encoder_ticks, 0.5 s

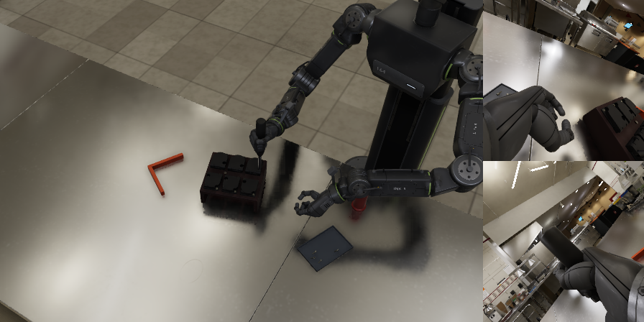R joints 22 22 -25 101 -23 -20 136, 642 -121 246, 64 76 8, 75 -65 13, 0, tips 30 55 85, 17 30 60, 5 28 59, -7 25 56, -18 24 53. L joints 60 33 -78 85 47 -31 111, 627 16 103, 11 -87 -48, -89 -30 34, 2, tips 15 -29 90, 15 -51 92, 5 -36 62, -9 -33 56, -18 -32 50. Torso joints 688. Base. Camera 1361 515 1326, -45 -46 -76, -71 71 0
2296,2301,1768,3202,1787,1822,3590,0,30,55,85,17,30,60,5,28,59,-7,25,56,-18,24,53,2735,2420,1162,3015,2583,1693,3316,2,15,-29,90,15,-51,92,5,-36,62,-9,-33,56,-18,-32,50,688,0,0,2048

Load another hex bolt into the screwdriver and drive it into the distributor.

2290,2298,1770,3197,1783,1829,3589,0,28,59,83,18,37,47,4,37,49,-9,37,43,-18,34,38,2735,2420,1162,3015,2583,1693,3316,2,15,-29,90,15,-50,91,5,-37,62,-9,-33,56,-18,-32,50,688,0,0,2048
